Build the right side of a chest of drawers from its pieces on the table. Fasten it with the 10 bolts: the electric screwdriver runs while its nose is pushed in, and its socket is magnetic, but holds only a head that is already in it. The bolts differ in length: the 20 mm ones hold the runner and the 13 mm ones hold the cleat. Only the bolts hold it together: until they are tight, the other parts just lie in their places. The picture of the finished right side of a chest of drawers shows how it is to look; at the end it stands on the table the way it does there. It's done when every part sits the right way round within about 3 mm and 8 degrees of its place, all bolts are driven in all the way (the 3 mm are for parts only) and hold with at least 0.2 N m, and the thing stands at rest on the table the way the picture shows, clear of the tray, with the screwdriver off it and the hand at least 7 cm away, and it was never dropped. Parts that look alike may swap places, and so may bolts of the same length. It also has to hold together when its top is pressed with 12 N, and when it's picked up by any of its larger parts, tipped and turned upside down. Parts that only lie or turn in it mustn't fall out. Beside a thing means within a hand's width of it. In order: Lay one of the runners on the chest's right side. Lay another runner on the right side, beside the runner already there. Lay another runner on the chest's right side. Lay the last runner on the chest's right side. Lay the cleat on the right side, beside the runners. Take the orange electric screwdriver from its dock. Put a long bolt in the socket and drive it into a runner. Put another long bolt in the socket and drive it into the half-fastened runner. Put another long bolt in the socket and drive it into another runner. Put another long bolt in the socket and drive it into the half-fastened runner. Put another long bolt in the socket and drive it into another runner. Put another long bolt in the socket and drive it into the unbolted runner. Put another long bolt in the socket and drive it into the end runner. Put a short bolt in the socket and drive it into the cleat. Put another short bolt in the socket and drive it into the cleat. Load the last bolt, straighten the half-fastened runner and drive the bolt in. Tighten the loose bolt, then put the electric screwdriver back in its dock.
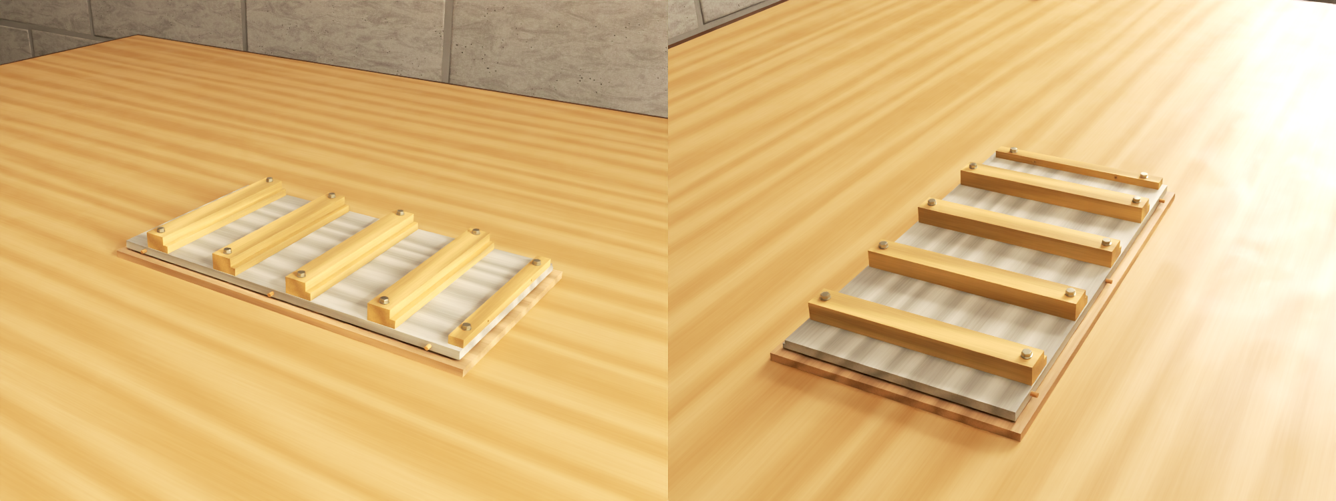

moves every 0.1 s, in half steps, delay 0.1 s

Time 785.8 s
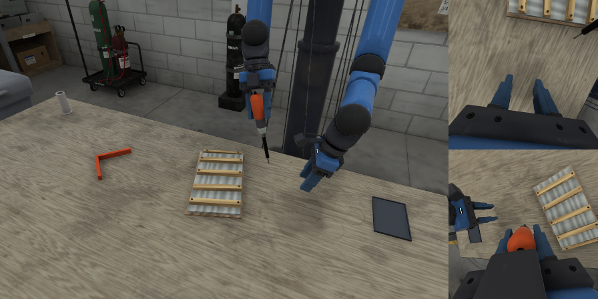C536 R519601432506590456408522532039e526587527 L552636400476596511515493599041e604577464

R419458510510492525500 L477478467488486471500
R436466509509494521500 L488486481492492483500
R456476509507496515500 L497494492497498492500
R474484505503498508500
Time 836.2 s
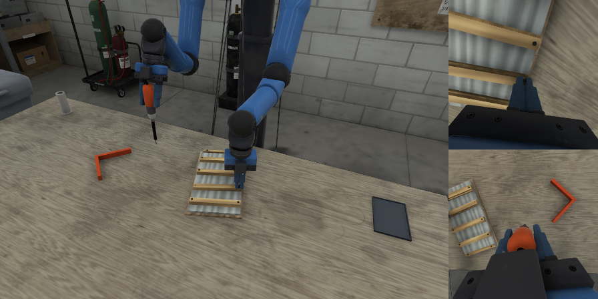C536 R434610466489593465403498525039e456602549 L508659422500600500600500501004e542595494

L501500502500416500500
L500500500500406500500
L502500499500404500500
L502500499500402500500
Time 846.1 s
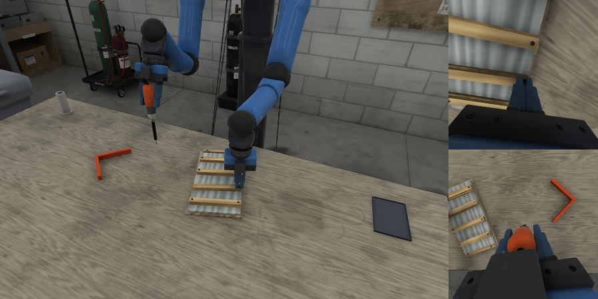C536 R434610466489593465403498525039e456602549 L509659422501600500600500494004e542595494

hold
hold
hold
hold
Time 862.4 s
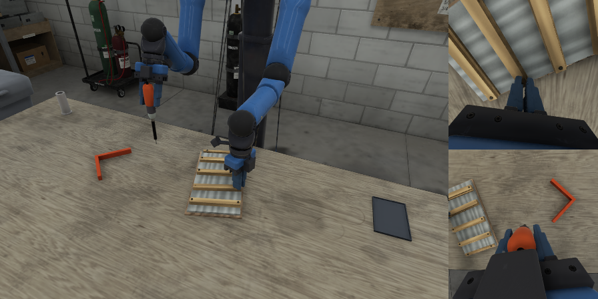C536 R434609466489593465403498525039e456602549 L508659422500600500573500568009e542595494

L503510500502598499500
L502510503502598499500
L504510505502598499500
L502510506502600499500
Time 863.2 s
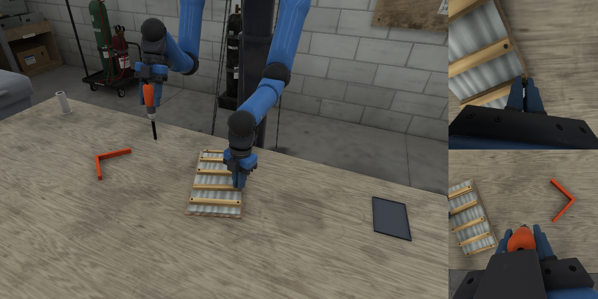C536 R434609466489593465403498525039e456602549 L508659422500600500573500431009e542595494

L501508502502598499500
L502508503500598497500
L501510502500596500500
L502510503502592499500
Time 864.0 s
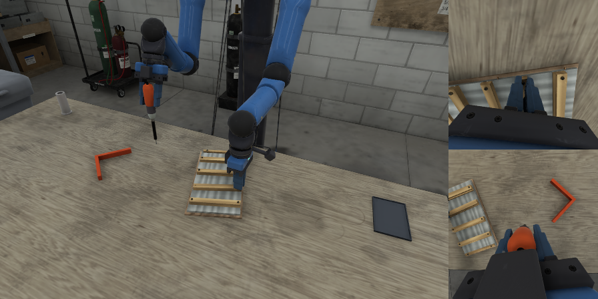C536 R434609466489593465403498525039e456602549 L508659422500600500457500410009e542595494

hold
hold
hold
hold
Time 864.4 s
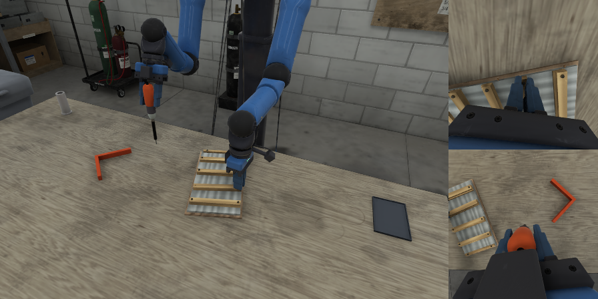C536 R434610466489593465403498525039e456602549 L508659422500600500454500411009e542595494

L501510504502500499500
hold
hold
hold
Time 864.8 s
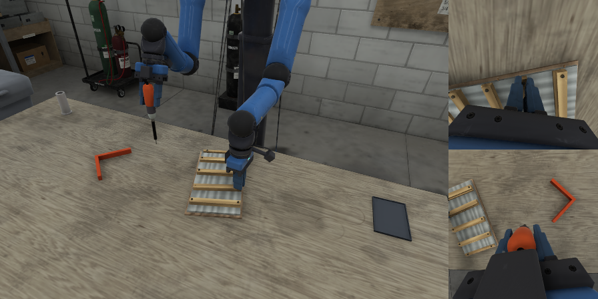C536 R434609466489593465403498525039e456602549 L508659422500600500454500411009e542595494

hold
hold
hold
hold
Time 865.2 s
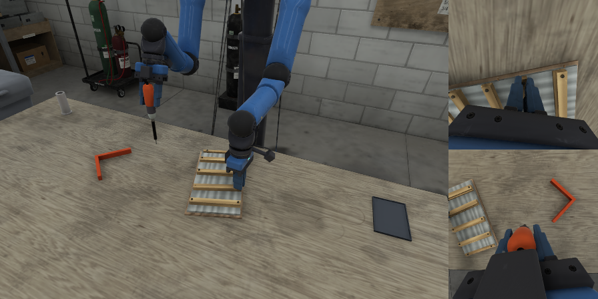C536 R434609466489593465403498525039e456602549 L508659422500600500454500411009e542595494

hold
hold
hold
hold
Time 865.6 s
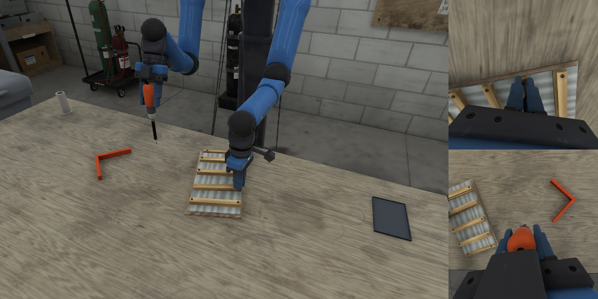C536 R434609466489593465403498525039e456602549 L508659422500600500454500411009e542595494

hold
hold
L502510503
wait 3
L504510505502500499491
hold
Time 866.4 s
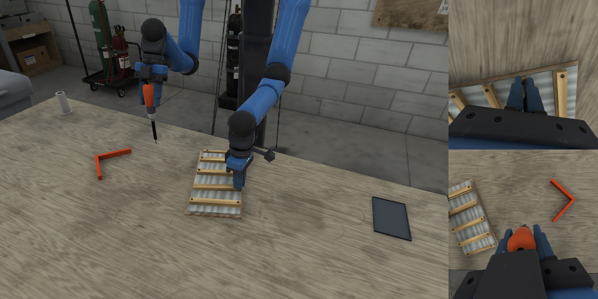C536 R434610466489593465403498525039e456602549 L508659422500600500454500411009e542595494

hold
L502510503
hold
hold
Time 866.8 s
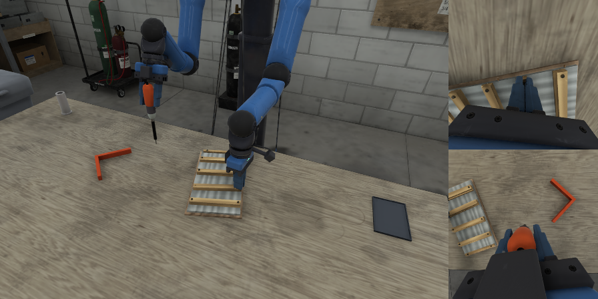C536 R434610466489593465403498525039e456602549 L509659422500600500453500411006e542595494

hold
hold
hold
hold
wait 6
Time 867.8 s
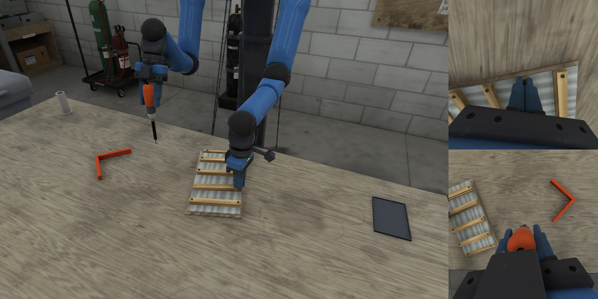C536 R434610466489593465403498525039e456602549 L509659422500600500453500411006e542595494

hold
hold
hold
hold
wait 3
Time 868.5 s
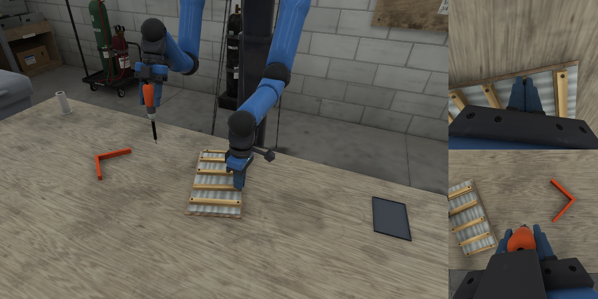C536 R434610466489593465403498525039e456602549 L509659422500600500453500411006e542595494

hold
hold
hold
hold
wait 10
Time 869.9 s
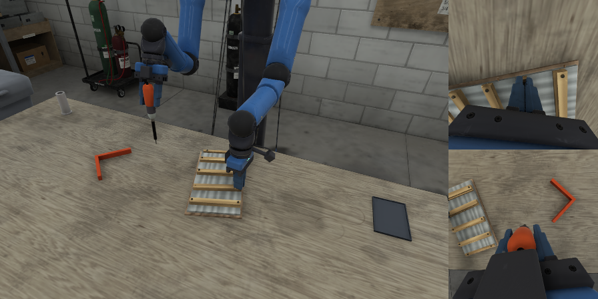C536 R434610466489593465403498525039e456602549 L509659422500600500453500411006e542595494

hold
hold
hold
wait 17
L502508503502496499500
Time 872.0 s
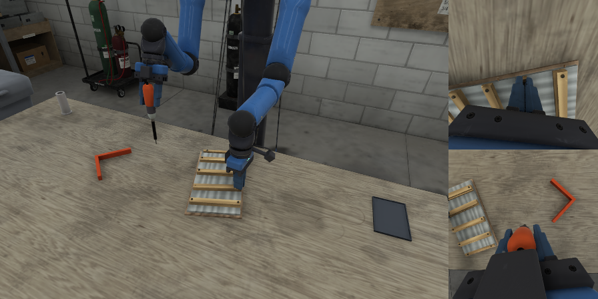C536 R434610466489593465403498525039e456602549 L509659422500600500453500411006e542595494

L502508503502484499500
L501506504502466499500
L501506504502444499500
L501506504502426499500
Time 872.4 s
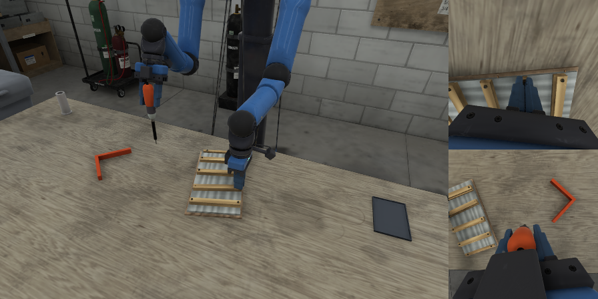C536 R434610466489593465403498525039e456602549 L509659422500600500470500405006e542595494

L501506504502416499500
L504506505502412499500
L504506505502410499500
L504506505502410499500
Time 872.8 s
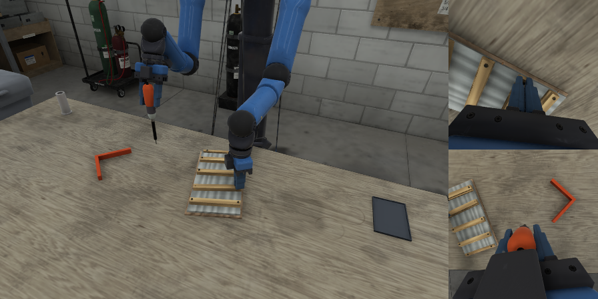C536 R434610466489593465403498525039e456602549 L508659422500600500532500405006e542595494

L502506503502412499500
L501506504500412500500
L502506503500410500500
L502506503503410500500
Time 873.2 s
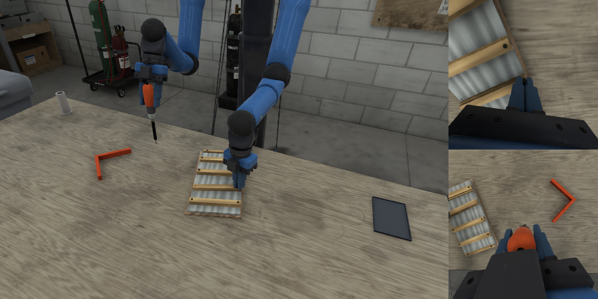C536 R434610466489593465403498525039e456602549 L508659422501600499584499445006e542595494

L502506503503410500500
L502506503500410500500
L501506504500412500500
L501506504501412502500
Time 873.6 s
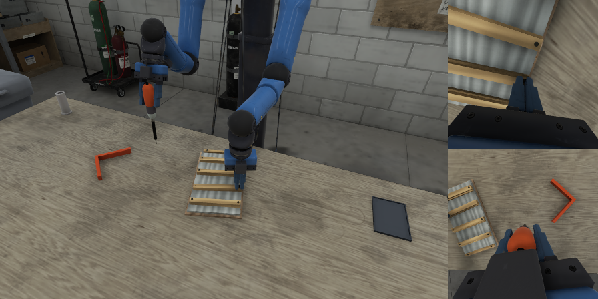C536 R434610466489593465403498525039e456602549 L508659421500600499599500510006e542595494

L501506504500410500500
L501506504502410499500
L502506503502412499500
L502506503500412500500
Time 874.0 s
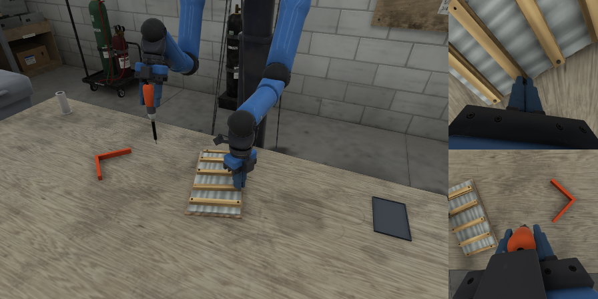C536 R434610466489593465403498525039e456602549 L509659421500600500572500570006e542595494

L502506503500410500500
L502506503502410499500
L501506502502412499500
L501504502502412499500
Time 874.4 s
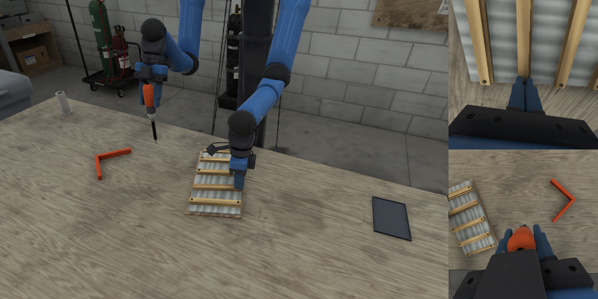C536 R434610466489593465403498525039e456602549 L509659421500600500513500599006e542595494

L502506503500414500500
L502506503500424500500
L501506502502444499500
L501506502502464499500
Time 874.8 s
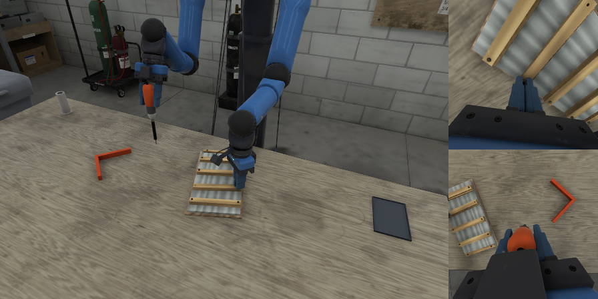C536 R434610466489593465403498525039e456602549 L509659422500600499456501590006e542595494

hold
hold
hold
hold
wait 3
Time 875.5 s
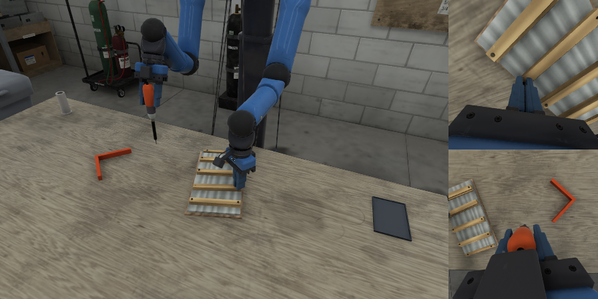C536 R434610466489593465403498525039e456602549 L509659422500600500447501585006e542595494

hold
hold
hold
hold
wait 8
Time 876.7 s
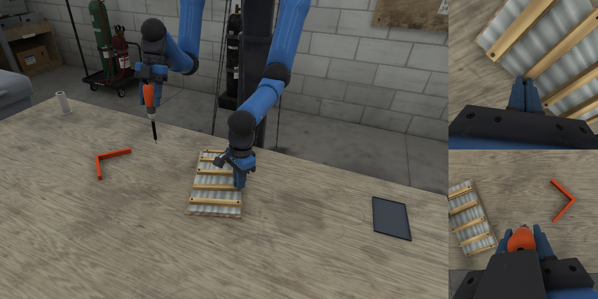C536 R434610466489593465403498525039e456602549 L509659422501600500447501585006e542595494

hold
hold
hold
hold
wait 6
